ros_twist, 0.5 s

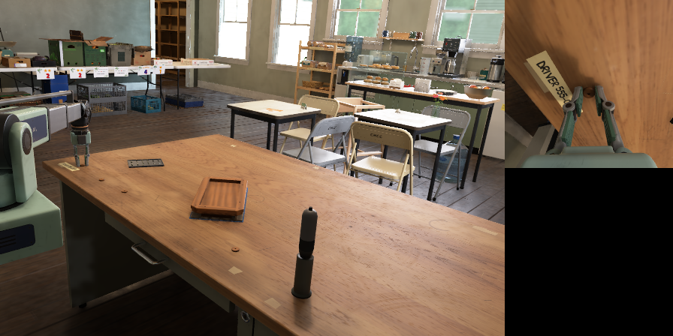R 552 719 15, 0 0 -100, 96 -29 0, 21. Base. Camera -144 -962 578, 68 67 -31, 71 -70 6

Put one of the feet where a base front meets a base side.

twist: {linear: {x: 0.017, y: -0.031, z: 0.034}, angular: {x: 0.00, y: 0.00, z: 0.00}}
gripper: {position: 0.016}
cmd_vel: {linear: {x: 0.000, y: 0.000}, angular: {z: 0.000}}
